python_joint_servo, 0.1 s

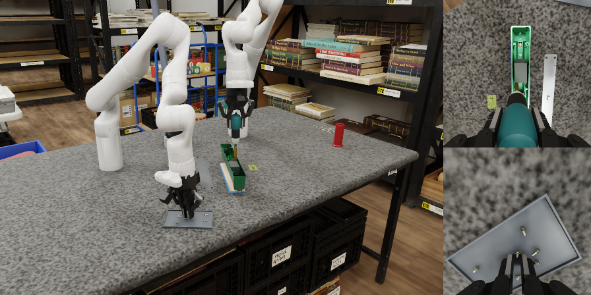R joints 24 52 38 91 -44 55 -40, 571 -279 29, -4 11 -99, -95 -31 0, 9. L joints 15 35 -42 83 24 71 -32, 434 12 226, 0 0 -100, -47 -88 0, 37. Camera 1412 -773 628, -75 55 -37, 59 81 1
right.servo_j([0.411, 0.914, 0.657, 1.591, -0.776, 0.962, -0.691])
right.gripper.move(0.009)
left.servo_j([0.270, 0.610, -0.738, 1.448, 0.422, 1.245, -0.563])
left.gripper.move(0.037)

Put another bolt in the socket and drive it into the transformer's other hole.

right.servo_j([0.409, 0.919, 0.654, 1.592, -0.780, 0.957, -0.688])
right.gripper.move(0.004)
left.servo_j([0.269, 0.610, -0.739, 1.447, 0.421, 1.247, -0.562])
left.gripper.move(0.027)
